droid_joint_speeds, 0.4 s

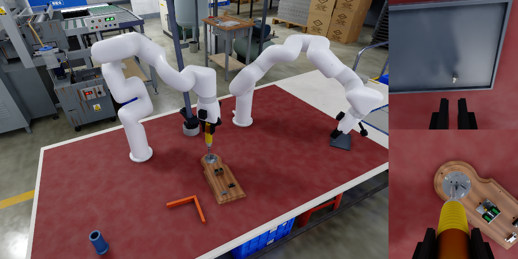R joints 22 -19 29 136 10 61 103, 285 -23 218, 1 0 -100, 84 54 1, 34. L joints -25 35 -14 96 7 69 -11, 462 646 56, -27 -17 -95, 53 -85 0, 9. Camera 1057 -404 858, -74 30 -60, 41 91 -6

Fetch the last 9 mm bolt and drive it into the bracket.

[0.00, 0.01, 0.00, 0.01, 0.00, -0.02, 0.00, 0.77, 0.00, 0.00, 0.00, 0.00, 0.00, 0.00, 0.00, 0.89]
